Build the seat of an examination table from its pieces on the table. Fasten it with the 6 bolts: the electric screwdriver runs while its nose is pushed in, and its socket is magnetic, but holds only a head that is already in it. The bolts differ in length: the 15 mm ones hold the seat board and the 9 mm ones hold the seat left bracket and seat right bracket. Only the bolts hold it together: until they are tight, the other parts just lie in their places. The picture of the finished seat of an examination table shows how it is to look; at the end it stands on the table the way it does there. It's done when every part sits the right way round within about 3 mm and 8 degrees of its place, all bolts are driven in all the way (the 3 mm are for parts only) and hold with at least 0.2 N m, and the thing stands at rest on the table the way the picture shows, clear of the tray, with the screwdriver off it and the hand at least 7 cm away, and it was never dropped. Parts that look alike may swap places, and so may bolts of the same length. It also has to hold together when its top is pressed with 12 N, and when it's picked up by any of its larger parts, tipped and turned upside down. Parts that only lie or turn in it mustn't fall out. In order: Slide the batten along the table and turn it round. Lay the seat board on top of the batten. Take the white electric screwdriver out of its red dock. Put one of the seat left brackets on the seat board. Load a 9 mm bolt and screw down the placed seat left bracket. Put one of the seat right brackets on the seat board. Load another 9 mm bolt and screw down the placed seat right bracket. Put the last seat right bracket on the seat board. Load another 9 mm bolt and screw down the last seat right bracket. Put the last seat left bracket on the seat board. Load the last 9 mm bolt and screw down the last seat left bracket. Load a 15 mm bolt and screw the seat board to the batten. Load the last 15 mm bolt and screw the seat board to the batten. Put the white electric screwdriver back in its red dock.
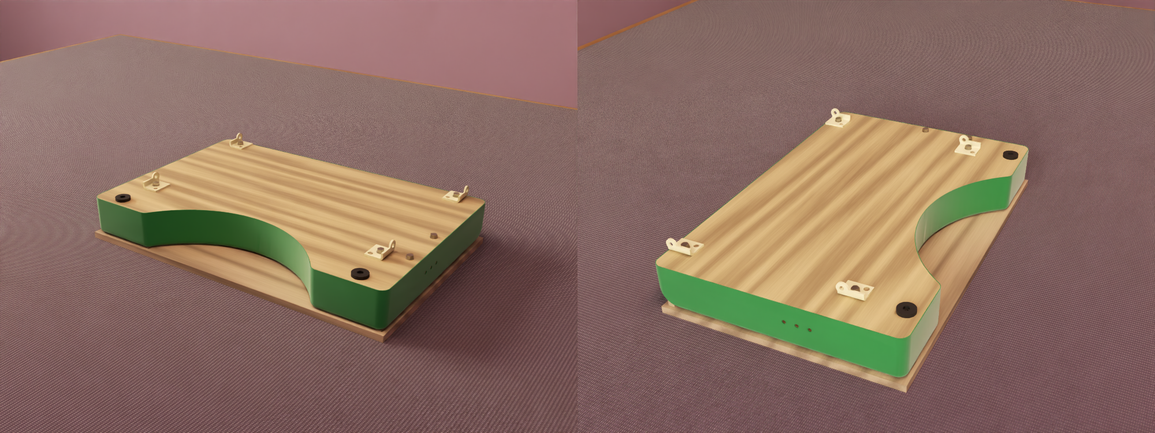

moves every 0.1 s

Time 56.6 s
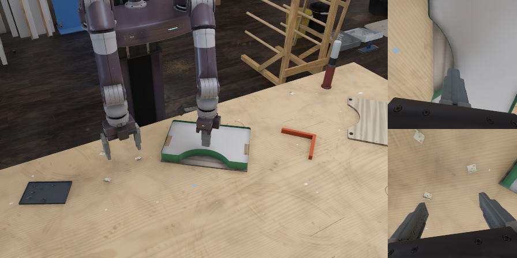C538 R439701475500600500589500546094e432580502 L510707491499600496535504594000e504597538

L510489493493539500500
L515492489492540499500
L518493488491540498500
R501497501500500500460 L518493488490541496500
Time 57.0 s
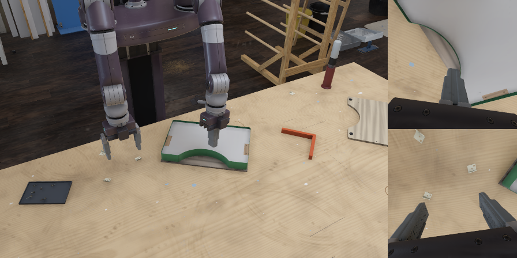C538 R440701474500600500589500546094e432580502 L516704486495599485581513557000e509594539

R504489501500498500460 L517494488491540495500
R511482501499495500460 L516494487490539494500
R527487502499490500460 L516494488490538494500
R542494504500485500460 L516494488490539493500
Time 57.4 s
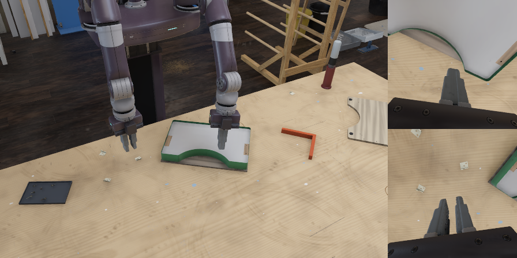C538 R448696475500600499583501556003e435576504 L523702480491596475600509500000e515595540

R550497504501482500484 L517494488489538491500e513504501
R553496504500481500500 L517494488489537490500
R552497505500481499500 L516494489489536490500
R552499506500481499500 L516494490488536489500
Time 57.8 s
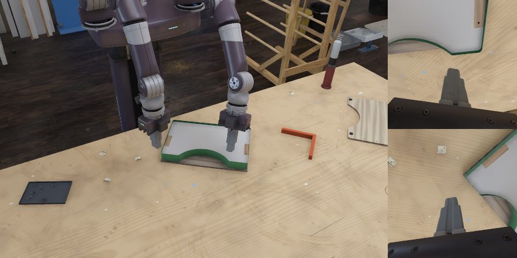C538 R470696476500600500564500576000e449579509 L530700474488593465585491448000e520597542

R553499506500481499500 L516493489488536487500
R552499506500481499500 L516494489488535486500
R548500506500482499500 L516494488488534486500
R540500505500485499500 L516494489488533486500
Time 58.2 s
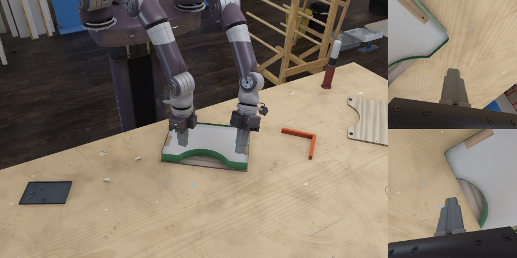C538 R492696478500600500542500591000e460586514 L537698469485588456544466417000e524602544

R529500503500489499500 L515493489487533485500
R519499501500492499500 L514492489487532484500
R511499500 L513493490488529484500
R506499500499498499500 L511494492489525486500
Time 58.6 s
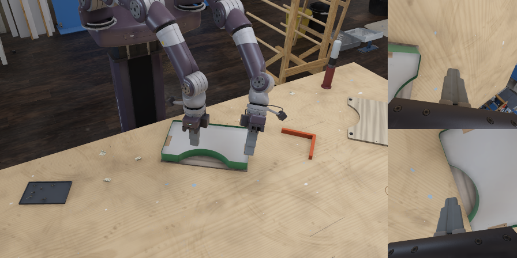C538 R500696478500600500532500595000e464591516 L544695464482583448495446416000e528609547

L508496494492518489500
L505497496494512493500
L503497498496507496500e503505500
L500498500498503498500
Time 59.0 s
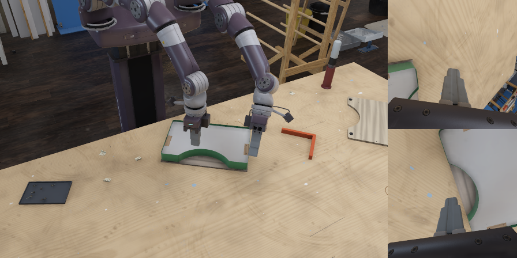C538 R500696478500600499532501595000e465591516 L546694462481581444476441423000e530613548

L499498500499501499500
L499498501
L499499502
hold
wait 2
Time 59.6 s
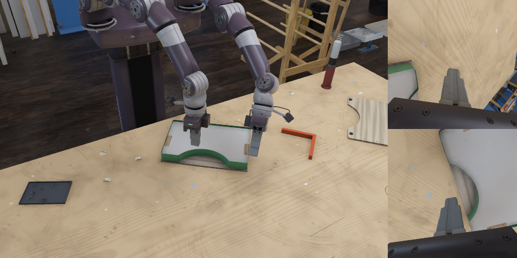C538 R500696478500600499532501595000e464591516 L546694461481581444475441423000e530613548

B500501500
B500505500
B501511500
B501518500
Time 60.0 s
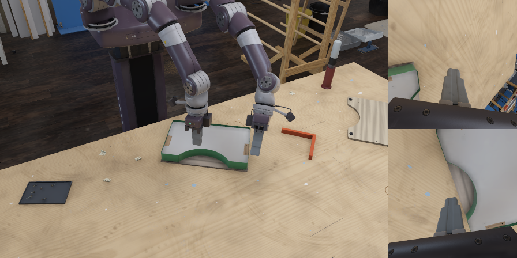C538 R502696479501600499532500595000e467591517 L548694463481581444475441423000e532613549

B501524500
B502530500
R501498502 B502536500
B502541500
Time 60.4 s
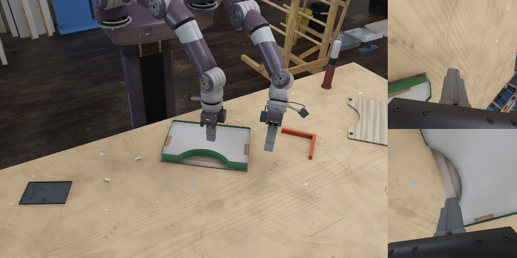C538 R516696485501600499532500595000e478591522 L561694468481581444475441423000e543613554

B503546500
B503551500
B503556500
B503560500
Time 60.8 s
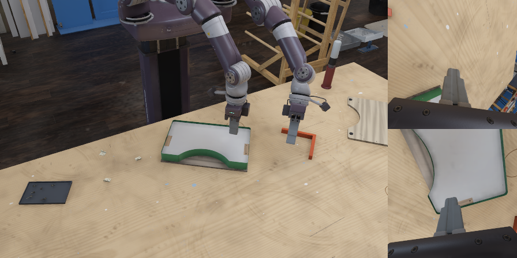C538 R537696494500600499532500595000e498591531 L583694478481581444475441423000e563613563

B503563500
B504565500
B504568500
B504571500
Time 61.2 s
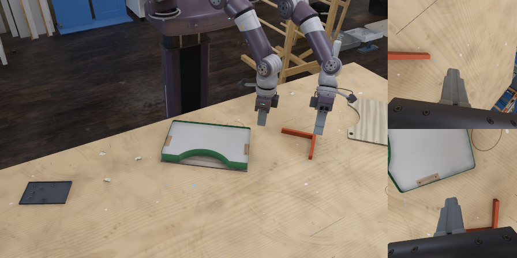C538 R563696506500600499532500595000e524591543 L609694489481581444475441423000e589613574

B504572501
B504573501
B504573500
B504573500
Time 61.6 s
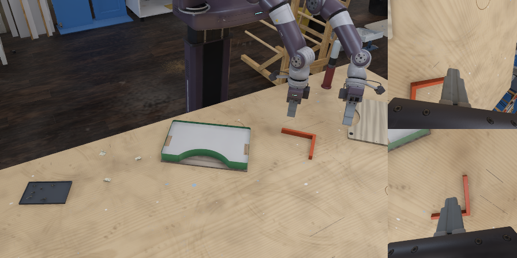C538 R593695519500600499532501595000e553591556 L639694503481581444475441423000e618613587

R498499500 B504573500
B504571500
B504570500
B504567500
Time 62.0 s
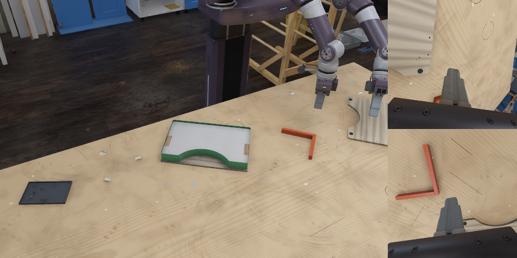C538 R621695532500600499532501595000e581591568 L667694516481581444475441423000e647613600

B504565500
B503560500
B503556500
B503553500
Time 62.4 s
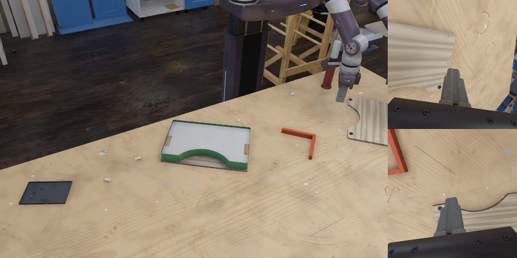C538 R644695542500600499532501595000e606591579 L690694526481581444475441423000e671613611

B503548500
B502543500
B502538500
B502532500
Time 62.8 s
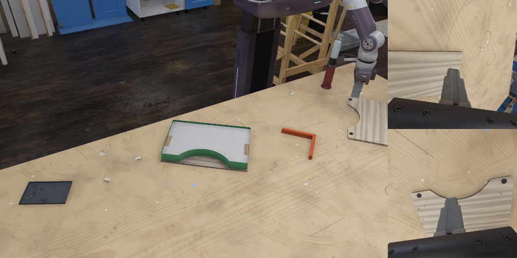C538 R661695550500600499532501595000e623591587 L707694533481581444475441423000e689613619

B501526500
B501520500
B501513500
B501507500
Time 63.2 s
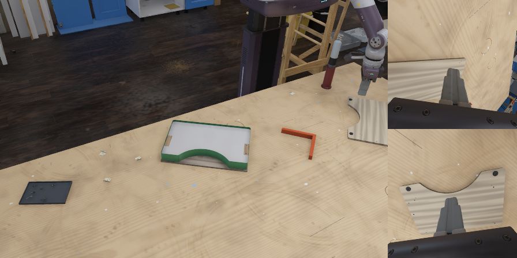C538 R668695553500600499532501595000e632591591 L714694537481581444475441423000e697613623

hold
hold
hold
hold
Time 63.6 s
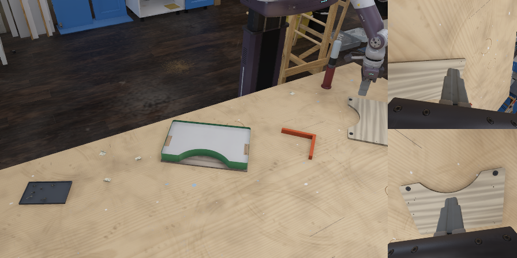C538 R668695553500600499532501595000e632591591 L714694536481581444475441423000e698613623

hold
hold
hold
hold
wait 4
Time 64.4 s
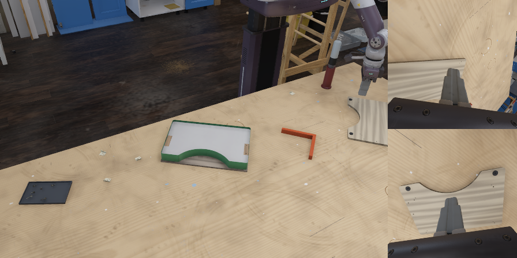C538 R668695553500600499532501595000e632591591 L714694536481581444475441423000e698613623

R499503501 L499502501
R499510501 L499509502
R499518501 L499518502e500521500
R499524501 L499524501e500526499
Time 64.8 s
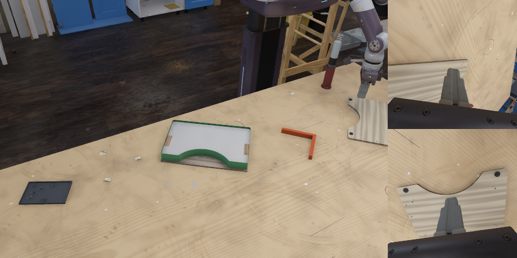C538 R668700553500600499532501595000e633595591 L714699537481581444475441423000e698618623

R499527501 L499527501e500529499
R500526500 L499525501e500529500
R499523500 L499523502e500527500
R499517501 L499517501
